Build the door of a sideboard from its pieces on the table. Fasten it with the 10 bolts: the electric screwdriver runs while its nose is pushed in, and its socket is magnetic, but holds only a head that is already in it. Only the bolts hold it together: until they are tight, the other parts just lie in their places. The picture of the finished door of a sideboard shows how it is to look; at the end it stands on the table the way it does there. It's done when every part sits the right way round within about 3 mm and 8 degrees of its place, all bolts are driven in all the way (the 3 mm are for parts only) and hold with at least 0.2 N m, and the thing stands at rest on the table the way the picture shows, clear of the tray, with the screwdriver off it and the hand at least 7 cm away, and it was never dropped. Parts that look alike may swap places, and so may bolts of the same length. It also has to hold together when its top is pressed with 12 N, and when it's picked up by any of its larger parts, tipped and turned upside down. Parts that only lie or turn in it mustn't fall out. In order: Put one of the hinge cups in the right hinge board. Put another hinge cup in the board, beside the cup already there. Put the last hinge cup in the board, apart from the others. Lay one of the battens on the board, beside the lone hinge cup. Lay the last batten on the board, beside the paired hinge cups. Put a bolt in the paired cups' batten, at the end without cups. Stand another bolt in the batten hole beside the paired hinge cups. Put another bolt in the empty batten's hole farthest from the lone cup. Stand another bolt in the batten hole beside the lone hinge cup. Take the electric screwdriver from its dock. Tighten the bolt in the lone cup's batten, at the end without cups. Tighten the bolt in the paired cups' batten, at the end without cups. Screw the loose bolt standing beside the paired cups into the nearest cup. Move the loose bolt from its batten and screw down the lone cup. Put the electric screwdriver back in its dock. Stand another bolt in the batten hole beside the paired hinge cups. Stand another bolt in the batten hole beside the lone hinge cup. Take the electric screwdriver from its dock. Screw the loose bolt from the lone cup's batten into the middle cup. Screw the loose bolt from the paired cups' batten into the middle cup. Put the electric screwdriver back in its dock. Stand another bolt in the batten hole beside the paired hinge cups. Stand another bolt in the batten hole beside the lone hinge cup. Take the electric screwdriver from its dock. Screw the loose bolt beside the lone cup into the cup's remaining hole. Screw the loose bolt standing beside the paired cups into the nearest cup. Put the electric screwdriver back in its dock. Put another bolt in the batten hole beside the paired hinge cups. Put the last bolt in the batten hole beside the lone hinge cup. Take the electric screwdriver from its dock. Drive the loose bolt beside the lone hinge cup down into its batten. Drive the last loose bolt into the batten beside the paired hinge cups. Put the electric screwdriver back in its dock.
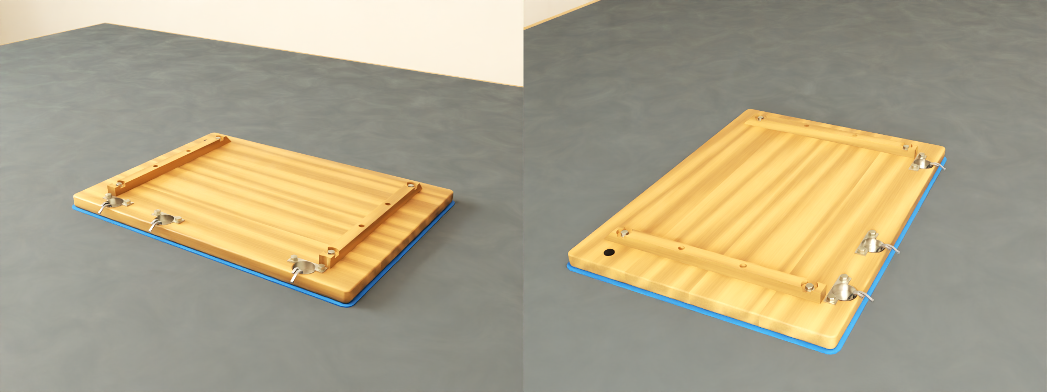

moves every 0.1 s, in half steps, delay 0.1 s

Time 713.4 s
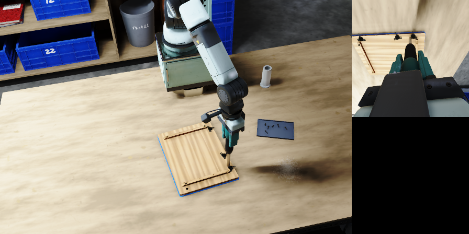C545 R531753468500600500543500410036e497642520

hold
hold
hold
hold
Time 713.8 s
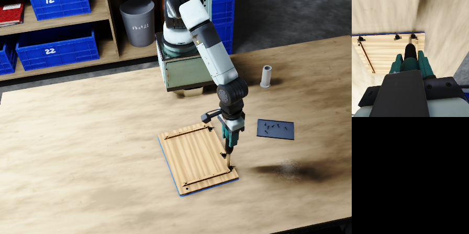C545 R531753468500600500543500410036e497642520

hold
hold
hold
hold
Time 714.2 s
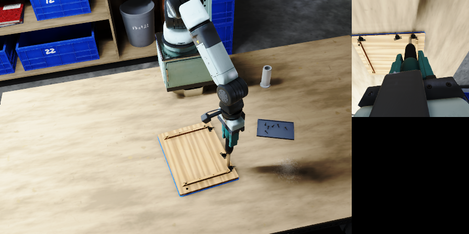C545 R531753468500600500543500410036e497642520

hold
hold
hold
hold
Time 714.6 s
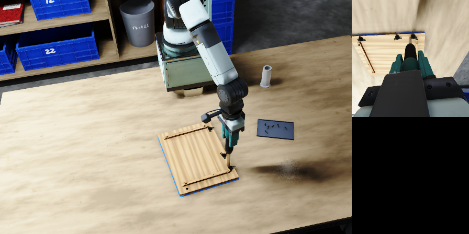C545 R531753468500600500543500410036e497642520

hold
hold
hold
hold
hold
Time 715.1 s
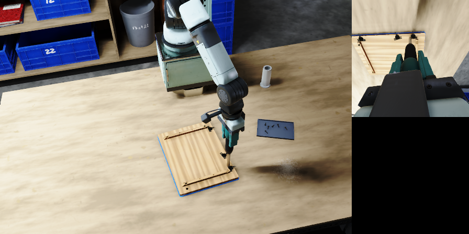C545 R531753468500600500543500410036e497642520

hold
hold
hold
hold
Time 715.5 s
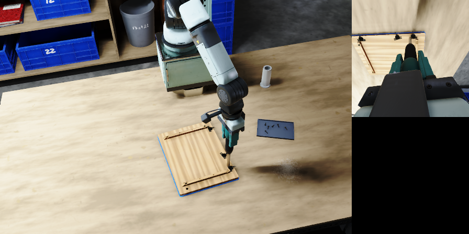C545 R531753468500600500543500410036e497642520

hold
hold
hold
hold
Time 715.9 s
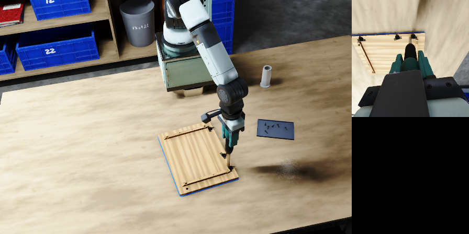C545 R531753468500600500543500410036e497642520

hold
hold
hold
R500502498
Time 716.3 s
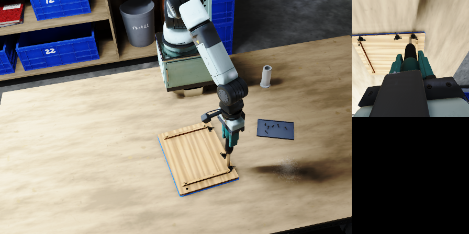C545 R531753468500600500543500410036e497642520

R500498498500500500500
R500494498
R500492500
R500490500
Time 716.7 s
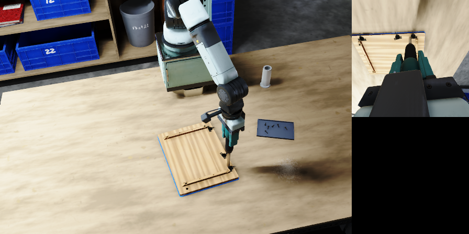C545 R531752468500600501543501410036e497642520

R500484500
R499478502
R498476509500504500500
R495478515500518500500
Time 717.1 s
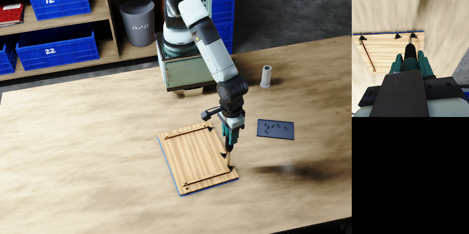C545 R531749468500600500543500410036e496639522

R492480520500532500500
R488486529500546500500
R485486534500556500500
R484488539502562500500
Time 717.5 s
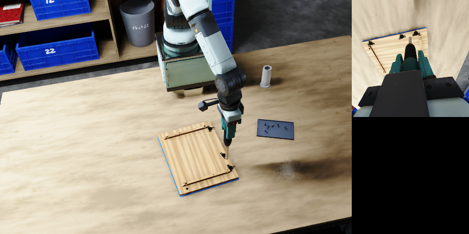C545 R530746472500600500523500403036e497635526

R482488539502564500500
R481490541500566500500
R481492541500564502500
R481494543502564501500
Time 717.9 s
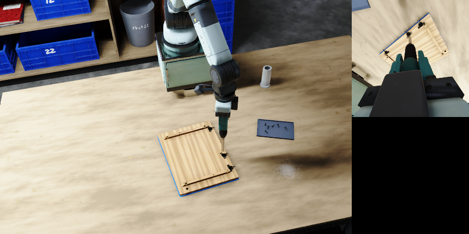C545 R526744481501600500477500403036e499629533

R481494543500566500500
R481496543500564500500
R481496543500564500500
R481496543500564500500
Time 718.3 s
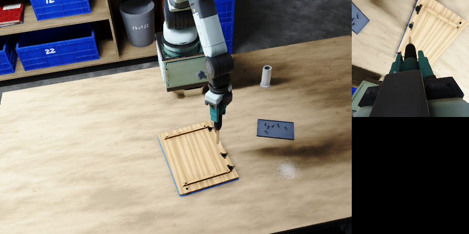C545 R522743490500600500435500424036e502623540

R482498545500566500500
R482500547502566500500
R482502547502564500500
R482504547500564500500
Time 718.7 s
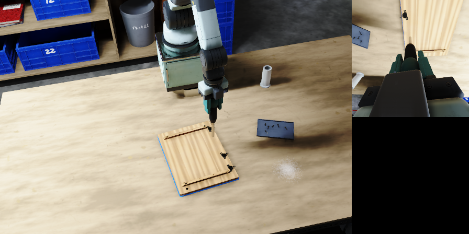C545 R519743499500600500407500463036e504620546

R483504543500564500500
R483504541500562500500
R484504539500556502500
R486506536500550502500
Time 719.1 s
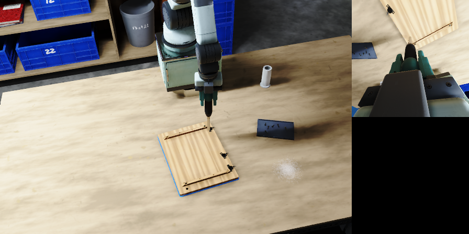C545 R515745509500600500400500509036e505617552

R489506531500542500500
R488508527500530500500
R489510523500516500500
R493510516502506500500
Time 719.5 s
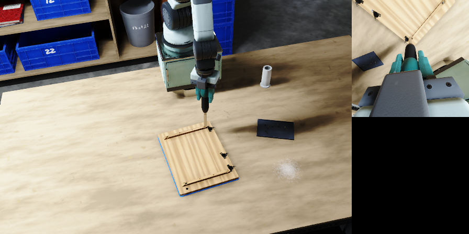C545 R512746516500600500408500539036e507616554

R498508509
R499504502500500500500
R500500500
hold
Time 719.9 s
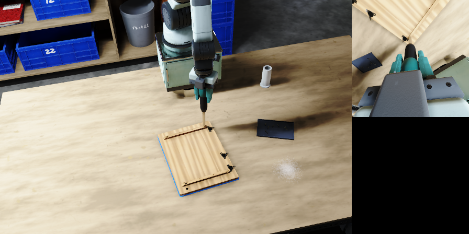C545 R511748518500600500409500542036e507616553

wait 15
R500500502
hold
R502502501
R502502501
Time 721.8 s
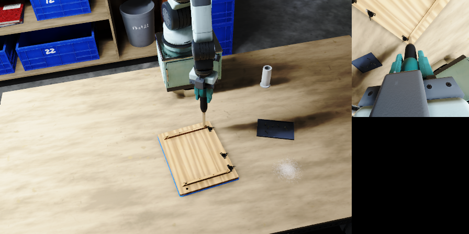C545 R512749518500600500409500542036e507616553

R500502502
R498502500
R500502500
hold
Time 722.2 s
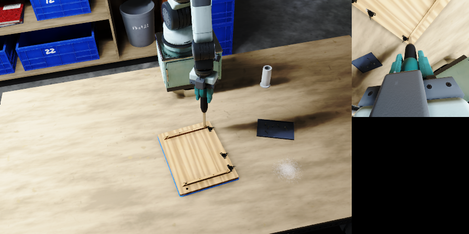C545 R512749518500600500409500541036e507617553

R500500500500492500500
R498500500500476500500
R500500500500466500500
R500500500500462500500
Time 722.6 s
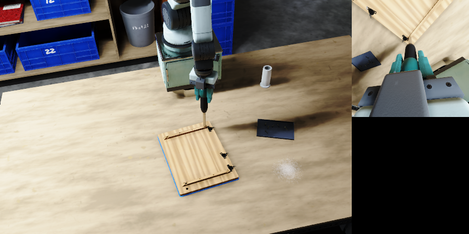C545 R512749518500600500406500535036e506617553

R498500500500460500500
R498500500500460502500
R498500500500460502500
R500500500500462500500
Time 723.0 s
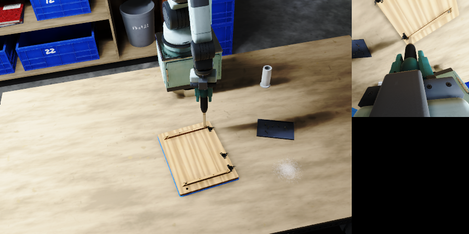C545 R512749518500600500400500507036e504616552

R500500500500462500500
R500500500500460500500
R500500500500460500500
R500500500500460500500
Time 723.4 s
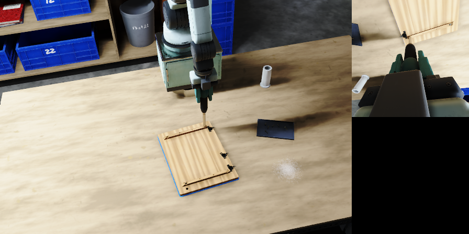C545 R511750518500600500403500474036e501617551

R500500500500462500500
R500500498500462500500
R500500500500462500500
R500500500500460500500
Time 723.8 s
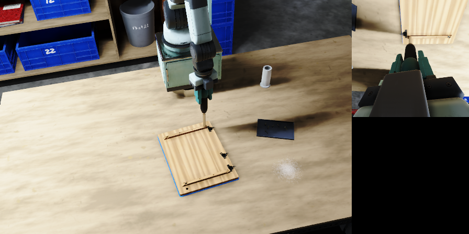C545 R512750518500600500413500451036e500617550

R500500500500470500500
R500502500500486500500
hold
hold
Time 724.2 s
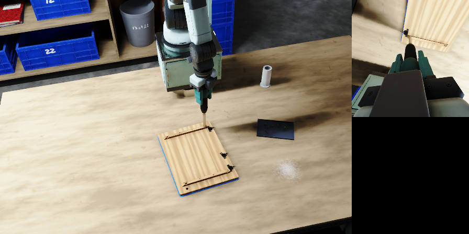C545 R512750518500600500425500434036e498617550

hold
hold
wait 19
R498500500500496500500
R500500498500472500500
